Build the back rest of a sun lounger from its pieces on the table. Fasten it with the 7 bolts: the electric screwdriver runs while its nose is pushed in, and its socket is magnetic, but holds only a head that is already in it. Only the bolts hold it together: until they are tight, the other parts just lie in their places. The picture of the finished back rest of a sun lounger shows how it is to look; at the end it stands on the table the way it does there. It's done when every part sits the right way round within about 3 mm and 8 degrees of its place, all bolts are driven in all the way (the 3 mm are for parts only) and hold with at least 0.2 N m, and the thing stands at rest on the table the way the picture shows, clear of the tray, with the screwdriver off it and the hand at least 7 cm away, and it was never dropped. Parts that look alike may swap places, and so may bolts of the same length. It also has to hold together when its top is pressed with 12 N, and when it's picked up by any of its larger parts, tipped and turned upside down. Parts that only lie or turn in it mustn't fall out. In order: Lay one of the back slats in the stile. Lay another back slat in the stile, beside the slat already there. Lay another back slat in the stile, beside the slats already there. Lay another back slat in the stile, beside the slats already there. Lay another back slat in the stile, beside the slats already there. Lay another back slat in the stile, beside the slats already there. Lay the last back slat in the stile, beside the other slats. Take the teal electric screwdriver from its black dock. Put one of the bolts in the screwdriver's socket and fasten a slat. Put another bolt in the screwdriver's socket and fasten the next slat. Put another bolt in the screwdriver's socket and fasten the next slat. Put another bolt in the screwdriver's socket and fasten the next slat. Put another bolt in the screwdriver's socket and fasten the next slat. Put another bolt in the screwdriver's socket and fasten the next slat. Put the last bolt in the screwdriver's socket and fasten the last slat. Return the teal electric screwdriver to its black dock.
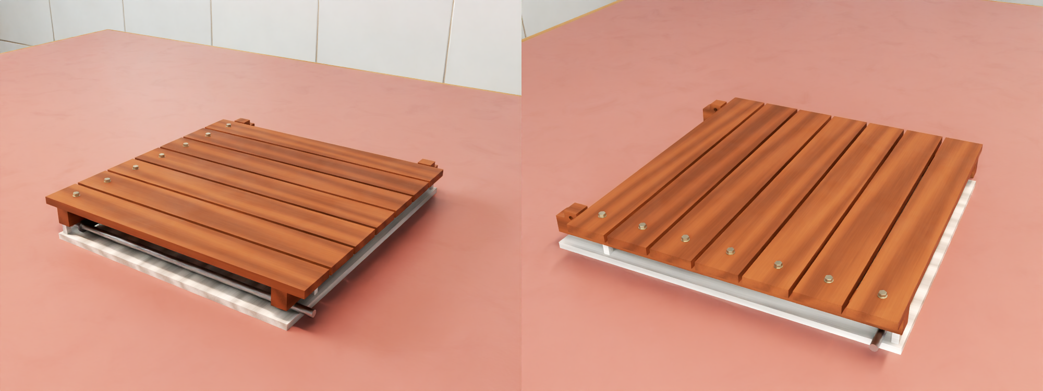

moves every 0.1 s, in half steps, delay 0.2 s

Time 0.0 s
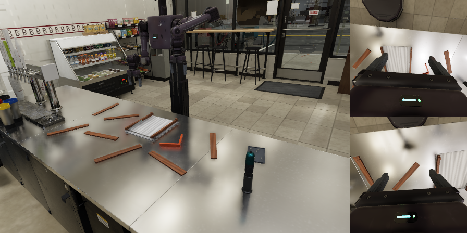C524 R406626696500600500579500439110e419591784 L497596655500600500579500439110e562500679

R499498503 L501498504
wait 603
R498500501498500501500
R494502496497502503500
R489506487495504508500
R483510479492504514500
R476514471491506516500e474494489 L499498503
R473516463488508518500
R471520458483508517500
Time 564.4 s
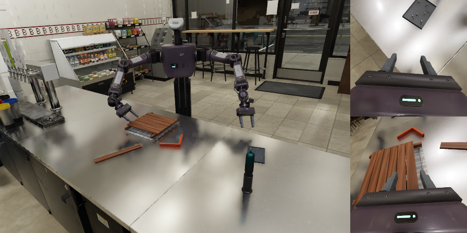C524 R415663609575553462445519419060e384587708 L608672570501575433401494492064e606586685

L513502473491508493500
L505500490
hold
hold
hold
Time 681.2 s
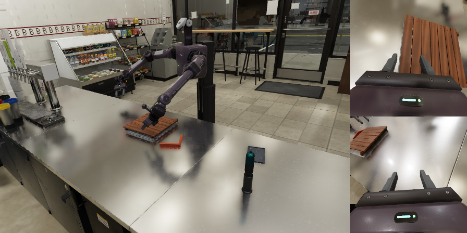C524 R357661739504553416402519507064e427585816 L437663581449569551555482581060e521580609

R519424527
R522412530500500500504
R524408529
R524410529
R522412530501500497500e527474530
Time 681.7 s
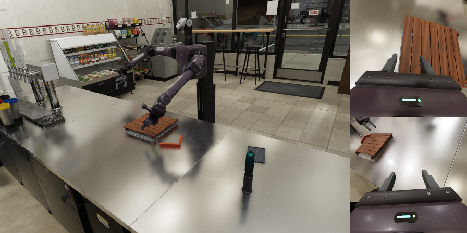C524 R363638746504553415402519508071e434572829 L437663581449569551555482581060e521580609

R519418527502504493504
R511436524505510485500
R503456520508518476500
R495480515510528466500
R489496511511536461500
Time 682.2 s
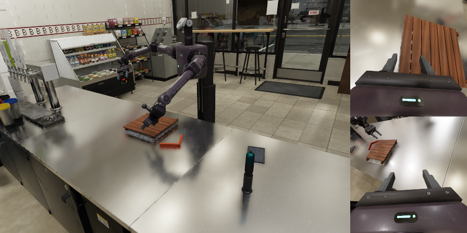C524 R366621752503556417406530517075e441566836 L437663581449569551555482581060e521580609

R485506510511542457500
R485510512512546454500
R485510510511548457500
R485512510509548458500
R485512510508548458500
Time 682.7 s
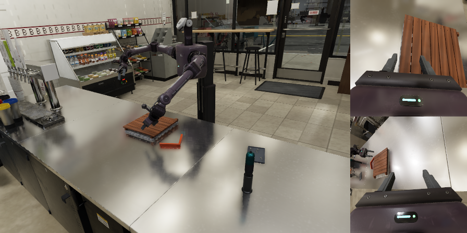C524 R361623755494565424440559554075e440567835 L437663581449570551555482581060e521580609

R485510510506550461500
R485510510505552462500
R485510510505552462500
R485512510503554464500
R484510508502554465500
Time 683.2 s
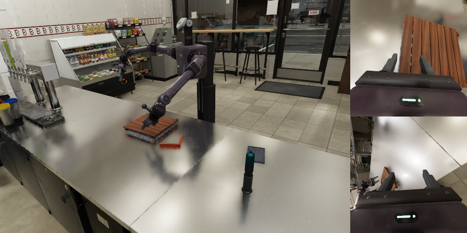C524 R356626758486572432498568573075e439568834 L437663581449570551555482581060e521580609

R485510510500554466500
R485510510500556468500
R487510511498556468500
R487508510495556472500
R485510512495558472500e493500492
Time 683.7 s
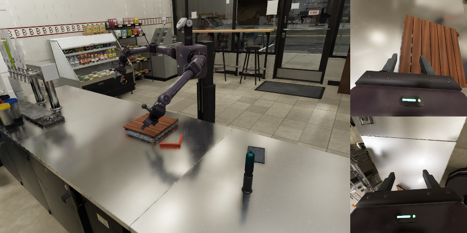C524 R351629760477578442555560558075e437570833 L437663581449570551555482581060e521580609

R485510510494560472500
R485510510492560475500
R485512510491558476500
R483508511489560478500
R484508513489560478500
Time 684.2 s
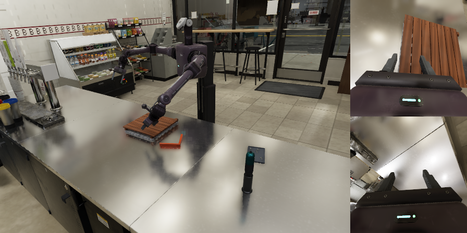C524 R347633763467581452590543511075e436571832 L437663581449569551555482581060e521580609

R485508510486560480500
R483508506485560482500e490502485
R478508498485560484500
R470504488483560485500
R461502477482560486500
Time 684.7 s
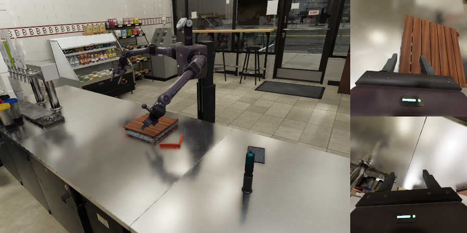C524 R340635764456583464583522449075e435573830 L437663582449569551555482581060e522580609

R454502469480560488500
R455500466481554490500
R461498470484546493500
R472496479488532496500
R483496485493520498500
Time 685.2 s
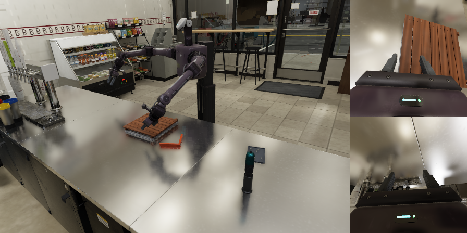C524 R328636757450582474551504414075e426575816 L437663581449570551555482581060e522580609

R493496494496510500500
R500498500498504501500
hold
hold
hold
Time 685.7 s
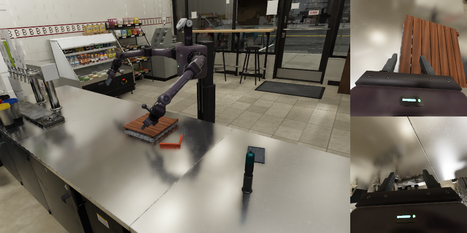C524 R326636754448582476542500409075e425575813 L437663581449569551555482581060e522580609

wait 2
R503496501 L503494503
R503484501e496480491 L503482503e486494503
R503466501e496462491 L503466501e486478503
R503454503e496454491 L501454504e488462502
R504454505e496454491 L503452503e488458502
R503454503e496458489 L503454503e488460502
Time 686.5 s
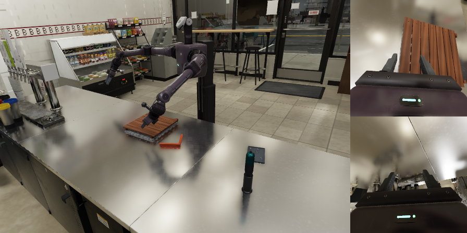C524 R326631754448582476543500409075e425568813 L437658581449569551555481581060e521574609

R503468501 L501466504
R501486502e496486489 L501484502e488490502
hold
hold
L503498503
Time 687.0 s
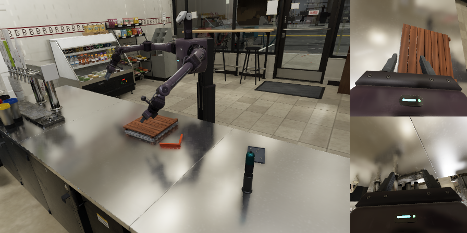C524 R326622754448582476542500409075e425561813 L437650581449569551555482581060e521567609

hold
hold
hold
hold
B499501502
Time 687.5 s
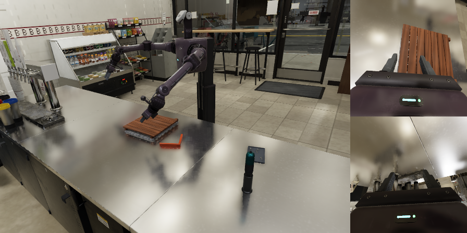C524 R326623754448582476542500409075e425561813 L437650581449569551555482581060e521567609

B497509511
B492521525
L509500496503500501500 B487533540
B482542552
B479549560
B477552564
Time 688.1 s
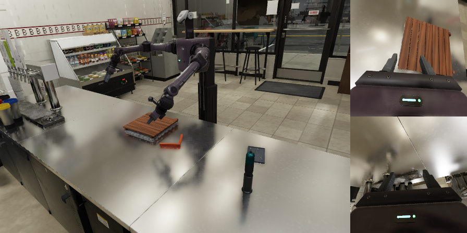C524 R336623721451582469553500415075e428561790 L466650562444569545546481587060e547568599

B477552565
B478549561
B481542553
B485534542
B491523528
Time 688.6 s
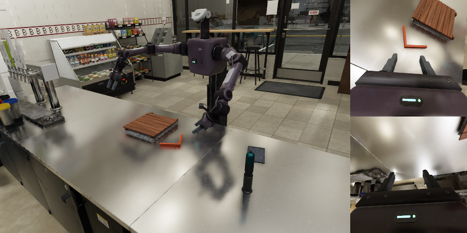C524 R370622655459582459571501430075e442561745 L535650531434569531524481595060e603567587

B496510513
B500506509
B502514517
B502526530
B502538543
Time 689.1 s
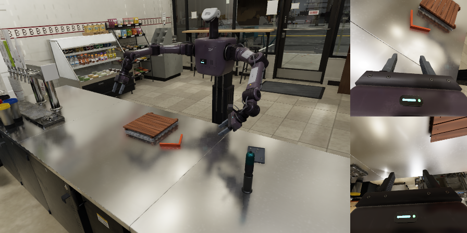C524 R380624638463582456576499435075e448561730 L553649527433570525517481597060e620567585

B502547554
B502553560
B502555561
B502553560
B501549557
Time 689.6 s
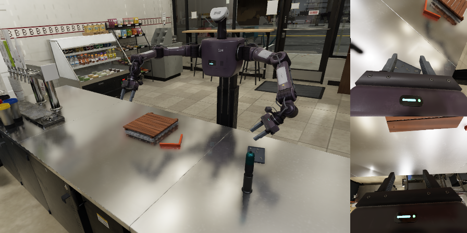C524 R416622586471582450587500450075e466561687 L607651508429569513499481598060e664567579

B501542550
B501534540
B501523527
B501511513
B503506509
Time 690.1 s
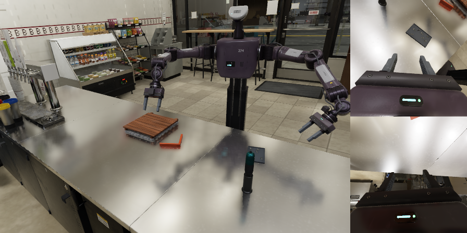C524 R460622543481582446595501467075e488561654 L662650502427569499480481596060e702567582

B508513518
B515525533
B521537548
L521512492 B524545559
B526551566
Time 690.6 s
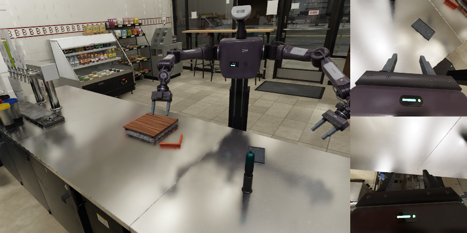C524 R476623524487582444597499476075e500561631 L681648501429570492472482594060e718568582

B527552567
B526549564
B523544558
B519536548
B514525534
